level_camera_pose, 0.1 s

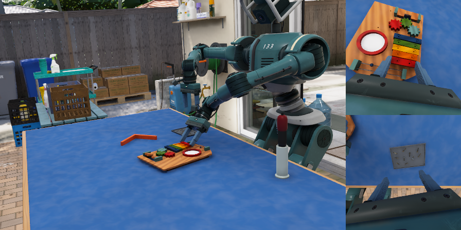R 69 378 1755, 0 100 0, -59 0 81, 81. L 31 484 1497, -57 71 -42, -59 0 81, 62. Base. Camera 520, -2 23 97, 100 7 0
R517595689500600500441500581081 L508621624443571458441500581062 B500500500

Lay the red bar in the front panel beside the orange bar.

L507622624443571458441500581052
